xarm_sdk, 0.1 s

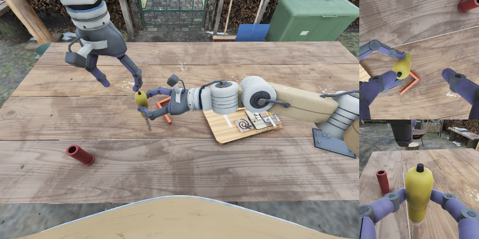R 386 107 232, 19 93 -31, 98 -20 0, 27, tips 0 -23 145, 0 21 146. L 378 152 314, -1 1 -100, 19 98 1, 63, tips 0 40 146, 0 -39 146. Base. Head 0 57. Camera 92 0 592, 54 0 -84, 0 -100 0
right.set_servo_cartesian([386.0, 107.2, 231.7, 179.8, -71.9, 78.9])
right.set_gripper_position(183)
right.move_thumb(0.0, -23.2, 145.4)
right.move_index(0.0, 20.6, 146.0)
left.set_servo_cartesian([377.9, 151.6, 314.5, 179.6, -0.5, 169.0])
left.set_gripper_position(424)
left.move_thumb(0.0, 40.1, 145.7)
left.move_index(0.0, -39.4, 146.3)
base.move(0.0, 0.0, 0.0)
head.move(-0.1, 57.0)

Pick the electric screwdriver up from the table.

right.set_servo_cartesian([386.0, 106.6, 232.2, 179.9, -71.8, 78.8])
right.set_gripper_position(86)
right.move_thumb(0.0, 7.8, 131.3)
right.move_index(0.0, -22.4, 119.1)
left.set_servo_cartesian([385.9, 120.6, 306.6, 179.9, -0.1, 168.9])
left.set_gripper_position(440)
left.move_thumb(0.0, 41.4, 145.9)
left.move_index(0.0, -41.1, 146.1)
base.move(0.0, -0.1, 0.0)
